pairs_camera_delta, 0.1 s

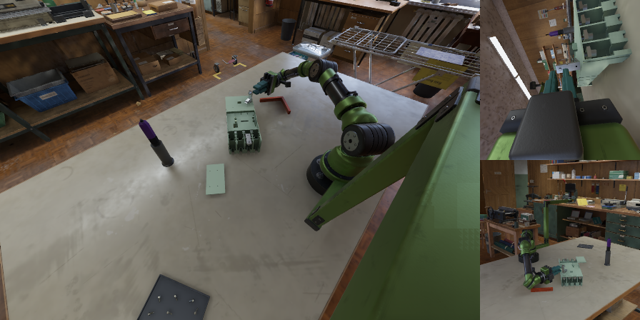R 79 -334 758, -70 54 -47, -5 62 78, 13. Camera 536, 0 -58 -81

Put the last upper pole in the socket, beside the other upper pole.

position x=+0 y=+1 z=-1
